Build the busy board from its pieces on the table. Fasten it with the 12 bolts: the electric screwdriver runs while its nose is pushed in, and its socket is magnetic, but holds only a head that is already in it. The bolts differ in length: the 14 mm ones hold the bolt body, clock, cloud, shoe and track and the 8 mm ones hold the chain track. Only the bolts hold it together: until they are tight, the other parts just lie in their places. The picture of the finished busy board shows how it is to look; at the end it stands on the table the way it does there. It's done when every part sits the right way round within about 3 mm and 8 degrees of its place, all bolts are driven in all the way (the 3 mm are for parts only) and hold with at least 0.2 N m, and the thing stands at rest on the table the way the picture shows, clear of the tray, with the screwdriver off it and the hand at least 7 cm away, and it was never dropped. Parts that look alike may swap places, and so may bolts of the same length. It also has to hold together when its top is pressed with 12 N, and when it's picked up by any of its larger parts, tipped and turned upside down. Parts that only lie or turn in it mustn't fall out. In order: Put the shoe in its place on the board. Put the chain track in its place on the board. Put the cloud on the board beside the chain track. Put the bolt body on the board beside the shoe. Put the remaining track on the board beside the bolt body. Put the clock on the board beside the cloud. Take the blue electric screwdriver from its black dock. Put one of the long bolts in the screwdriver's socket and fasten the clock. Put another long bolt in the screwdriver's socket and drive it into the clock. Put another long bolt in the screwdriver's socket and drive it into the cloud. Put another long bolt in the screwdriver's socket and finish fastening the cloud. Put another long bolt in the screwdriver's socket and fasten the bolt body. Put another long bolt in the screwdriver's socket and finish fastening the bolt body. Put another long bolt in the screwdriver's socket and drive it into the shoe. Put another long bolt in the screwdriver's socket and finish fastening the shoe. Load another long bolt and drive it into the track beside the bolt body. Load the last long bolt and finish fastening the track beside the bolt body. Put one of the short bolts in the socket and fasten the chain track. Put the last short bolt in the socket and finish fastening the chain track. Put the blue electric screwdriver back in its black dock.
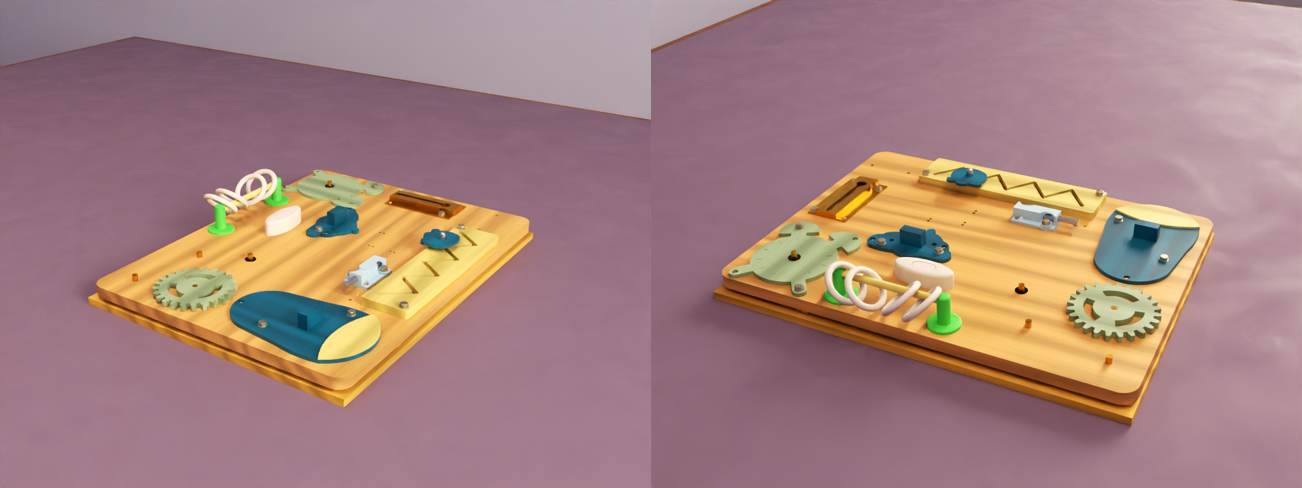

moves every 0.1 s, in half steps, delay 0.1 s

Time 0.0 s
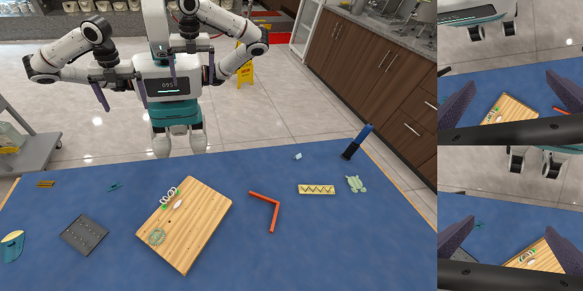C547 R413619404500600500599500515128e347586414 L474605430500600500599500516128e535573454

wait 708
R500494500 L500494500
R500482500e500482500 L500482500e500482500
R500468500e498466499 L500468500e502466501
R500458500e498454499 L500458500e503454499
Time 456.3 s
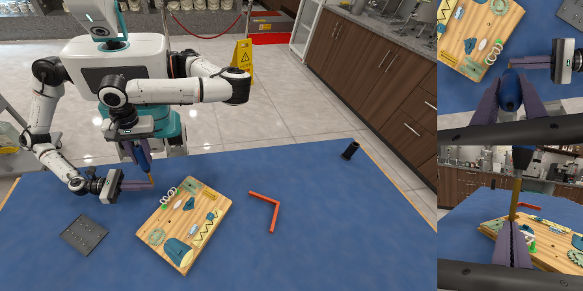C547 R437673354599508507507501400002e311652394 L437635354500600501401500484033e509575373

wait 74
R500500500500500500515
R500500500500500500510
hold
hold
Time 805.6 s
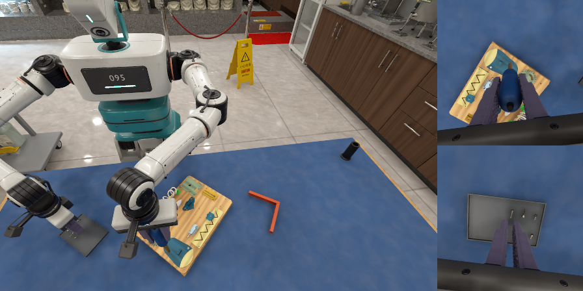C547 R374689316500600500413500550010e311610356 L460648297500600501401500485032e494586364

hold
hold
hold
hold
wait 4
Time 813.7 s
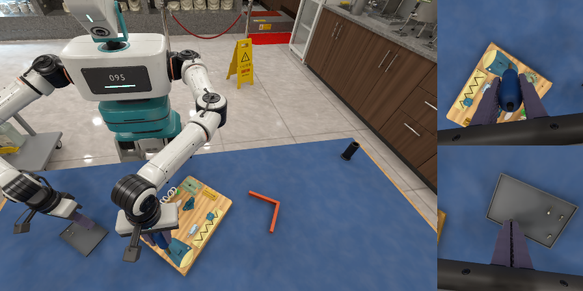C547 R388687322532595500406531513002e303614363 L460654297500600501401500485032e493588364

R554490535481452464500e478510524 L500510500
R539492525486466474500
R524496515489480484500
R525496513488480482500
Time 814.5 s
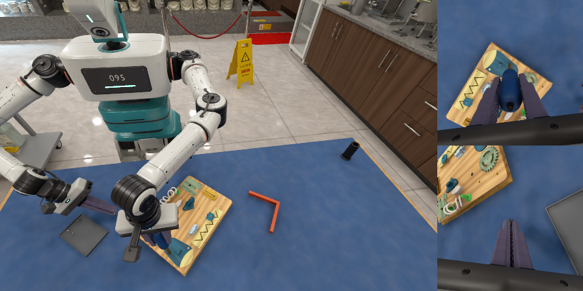C547 R407683333568573502436561452002e298620371 L460654297500600501401500484032e493589364

R539488525472472473500 L500510500
R527492517480480480500
R520496513484486485500
R530492520476484478500
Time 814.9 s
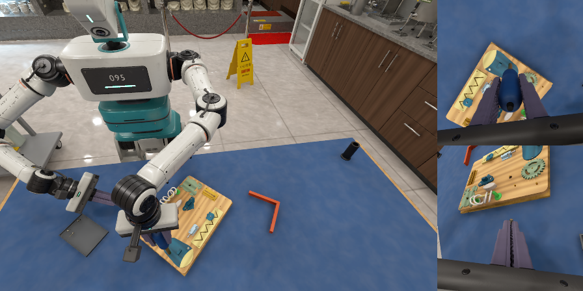C547 R415681339580559504460559430002e298625375 L460654297500600500401500484032e493589364

R545486529464478467500
R554484537452474460500 L500510500
R558482540444474457500
R558480540443478456500
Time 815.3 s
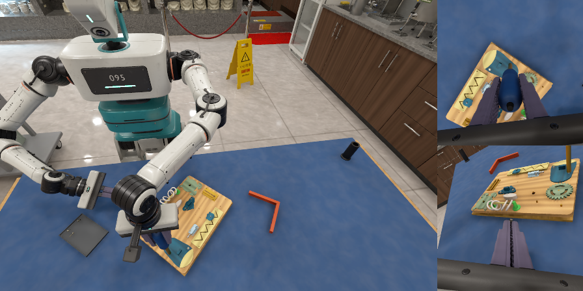C547 R425678346592538505487542410002e301638383 L460654297500600500401500484032e493589364

R554480537443482456500
R543484530453488462500
R531488522467492474500
R516494513483496486500 L500510500
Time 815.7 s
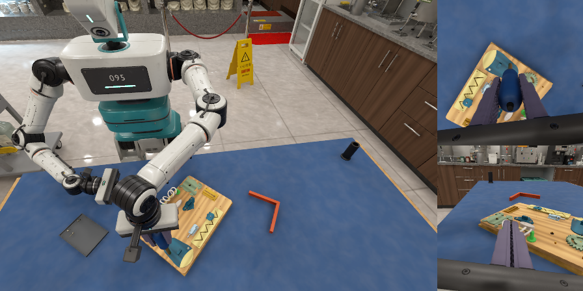C547 R435674353599511506506507400002e311653395 L460654297500600500401500484032e493589364

R504500505493498496500
hold
hold
hold
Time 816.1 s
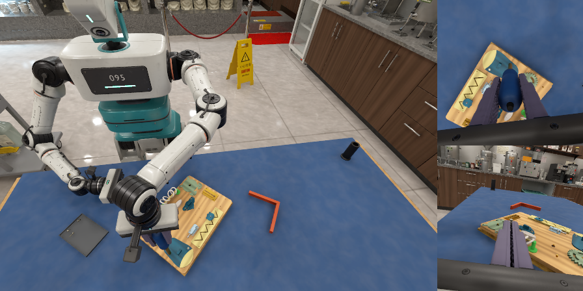C547 R437673354599508507507501400002e312654396 L460655297500600500401500484032e493589364

hold
hold
hold
hold
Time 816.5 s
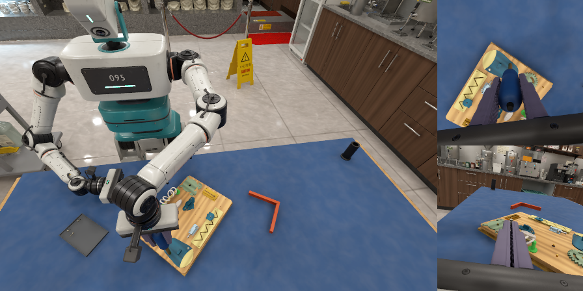C547 R437673354599508507507501400002e312654396 L460655297500600500401500484032e493589364

L500510500
R501500498
hold
hold
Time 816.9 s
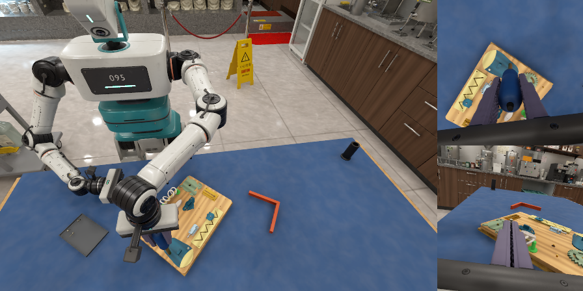C547 R437673354599508507507501400002e312654396 L460655297500600500401500484032e493589364

hold
hold
hold
R500500500
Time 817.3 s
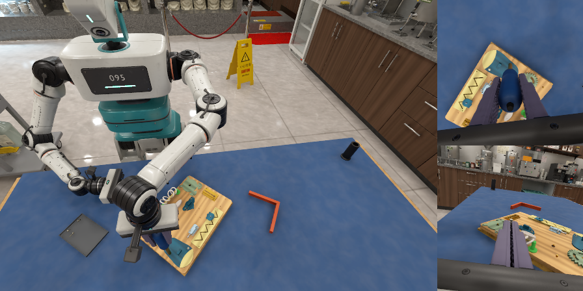C547 R437673354599508507507501400002e312654396 L460655297500600500401500484032e494589364

hold
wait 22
L500504500500494500500
L500498500500486500500
L500494500500488500500
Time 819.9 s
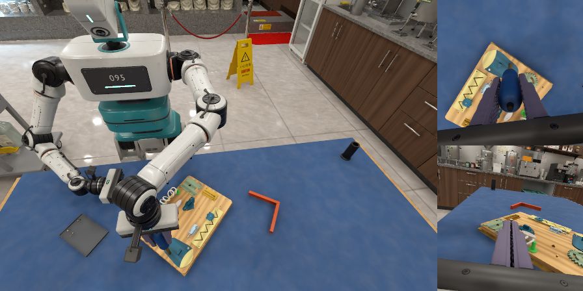C547 R437673354599508507507501400002e312654396 L460655297500600500402500481032e494589364

L500492500
L500484500
L500474500
L494470513
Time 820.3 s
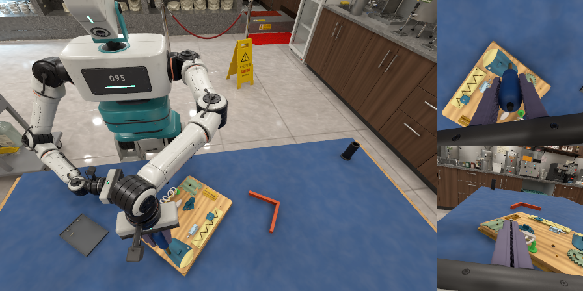C547 R437673354599508507507501400002e312654396 L460653297500600500403500478032e494587364

L487466532
L479464555500502500500
L468464579
L464468593502502501500e544478521
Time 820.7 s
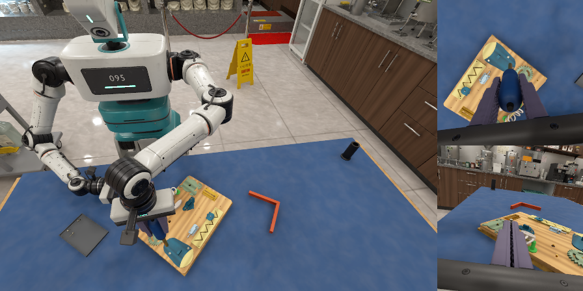C547 R437673354599508507507501400002e312654396 L456646306500600500402500478032e502584367

L461468594502504501500
L461470594
L464470593503502499500
L464470593503504499500
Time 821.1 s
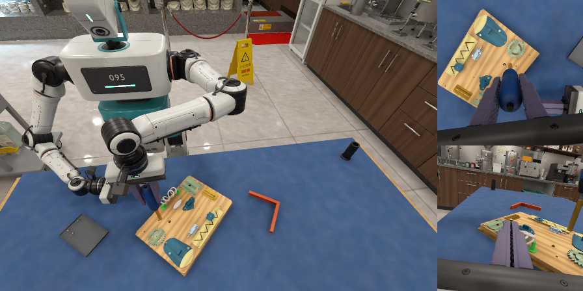C547 R437673354599508507507501400002e312654396 L448639326500600499402500480032e508580371

L462470592
L462470592502502501500
L463470590502504501500
L469480573
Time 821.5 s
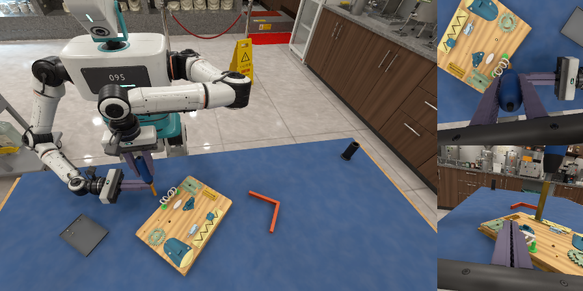C547 R437673354599508507507501400002e312654396 L440633346500600499401500483032e509576373

L479496548
L488502526
hold
hold
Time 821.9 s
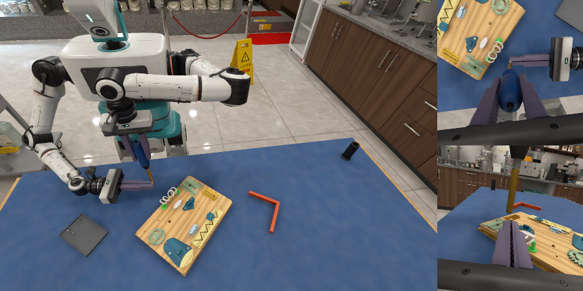C547 R437673354599508507507501400002e312654396 L436632356500600500401500484032e508575372

hold
hold
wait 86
L499500497
L501504491
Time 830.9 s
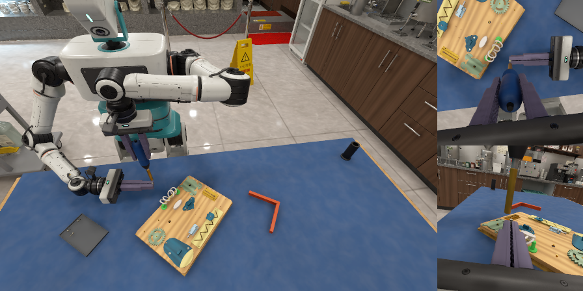C547 R437673354599508507507501400002e312654396 L436632355500600500401500484032e508575372

L500506488
L501506491
L500506496
L499504497
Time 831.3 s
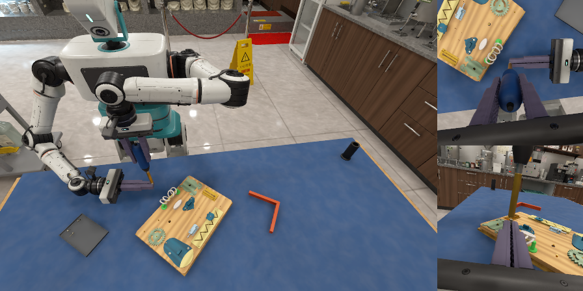C547 R437673354599508507507501400002e312654396 L436634353500600500401500484032e508576372

L498502499
L500504500
L500504500
L500506500
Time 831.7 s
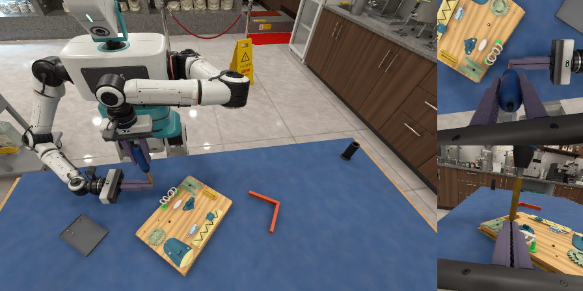C547 R437673354599508507507501400002e312654396 L436635353500600500401500484032e508577372

L499508502
L499512502
L502512501
L502508501
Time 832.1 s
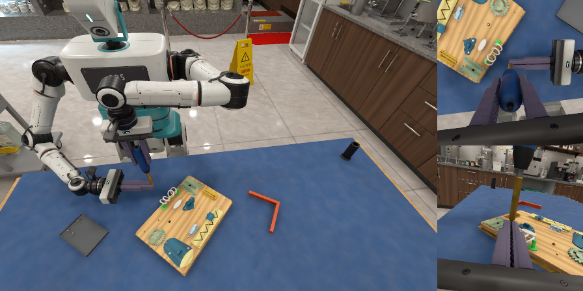C547 R437674354599509507507501400002e312653396 L436636353500600500401500484032e508577372

hold
hold
L500502500
L500496500
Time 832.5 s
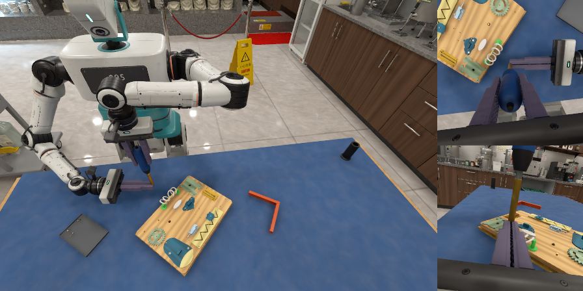C547 R437674354599509507507501400002e312653396 L436636353500600500401500484032e508577372

L499492502
hold
hold
R500500500
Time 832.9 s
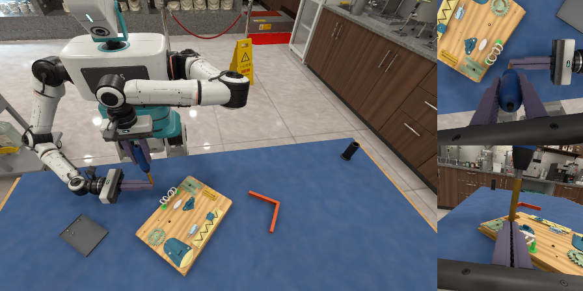C547 R437673354599508507507501400002e312654396 L436635353501600500401501484032e508577372

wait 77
R500500500500500500514
R500500500500500500510
hold
hold
hold
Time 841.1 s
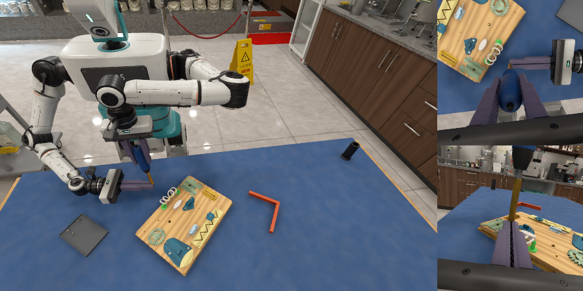C547 R437673354599508507507501400010e312653396 L436635353500600500401500484032e508577372

hold
hold
hold
R497500501 L500492500
R493500500 L500484500
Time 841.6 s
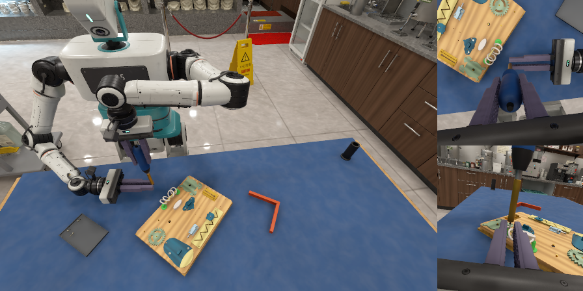C547 R437673354599508507507501400012e312653396 L436635353500600500401500484032e508577372

R483498501 L509478497
R472498499 L527478491
R467500493496500507503 L555488485
R466506483487498516500 L582506479
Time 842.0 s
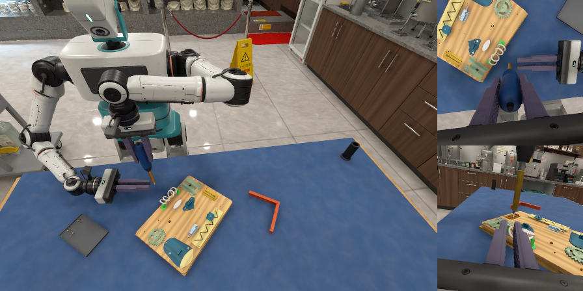C547 R431673354599510507507500400012e308651397 L442631352500600500401500484032e513576375

R459512471477496528500 L597518475e567516548
R443518459467496543500 L603522473501502498500
R427520448461494553495 L601522472
R418520442459492557500 L598522473
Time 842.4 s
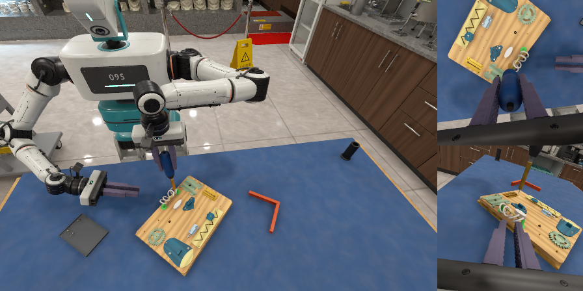C547 R419676345591541504513480403015e298637387 L464636346500600501401500485032e527581386

R420520444460490555500 L600522474
R423518446464486553505 L602524475
R436514456472488546500 L601524472
R455508471484492532500 L598524473
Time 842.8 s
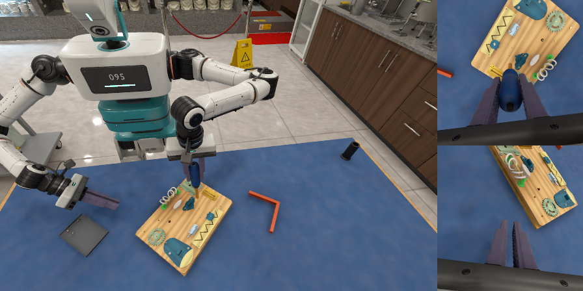C547 R403680334569573496533464413010e294625379 L487642340500600501401500485032e535585396

R468506479488492523500 L580526480
R470504480489492521500 L549530486
R457508475487488532500 L522524495
R435512460481480547500 L507510497
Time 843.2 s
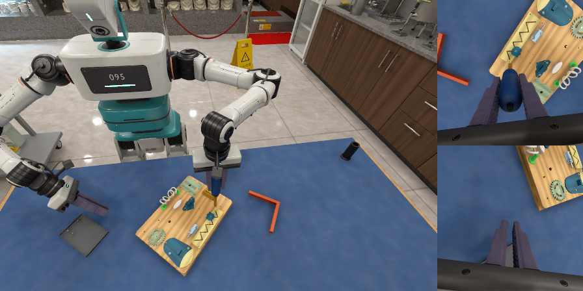C547 R394682329553584493546464419010e296622375 L499648337500600501401500485032e538588401

R419510448479474558500 L500500500
R412510445482472562500
R410508444485472564500
R410506444488470563500
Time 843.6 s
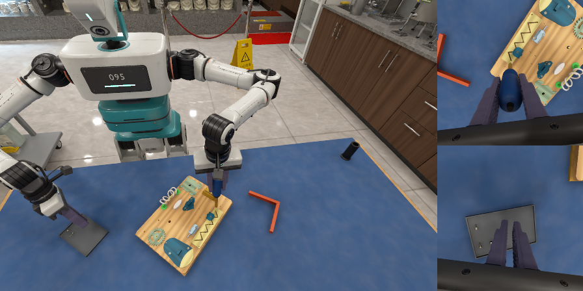C547 R376684317513598486575481436010e302617365 L499648337500600501401500485032e538588401

R427510455491476551500
R455522474494486532500
R479524489496492517500
hold
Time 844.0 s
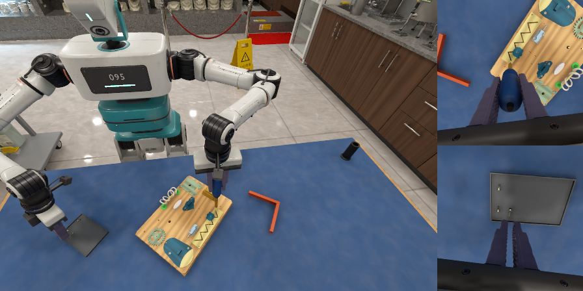C547 R365688310489598482585500447010e308616361 L499648337500600501401500485032e538588401

hold
hold
R500500500
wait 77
R501504503 L500500500
R505514508501502498500 L498504499
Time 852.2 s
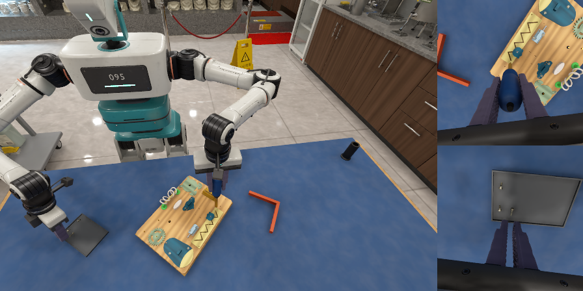C547 R364688310489598482585500447010e308616361 L499648337500600501401500485032e538588401

R507520512501504498500 L498508499
R505520508500504500500 L498506499
R501516506 L500502500
R501512503 L500500500
